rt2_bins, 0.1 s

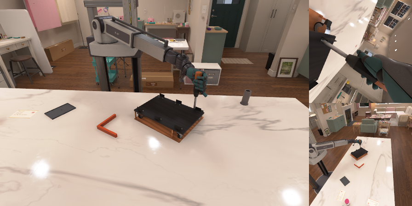R 685 628 209, 95 -22 -24, 21 97 -8, 0, tips 65 96 79, 21 43 85, 5 35 80, -11 32 76, -28 40 73. Base. Camera 1412 492 573, -85 -8 -52, -9 100 -1

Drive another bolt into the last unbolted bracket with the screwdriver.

0 129 128 128 128 128 128 255 128 128 128 128 128 128 128 128 128 128 128 128 128 128 128 128 128 128
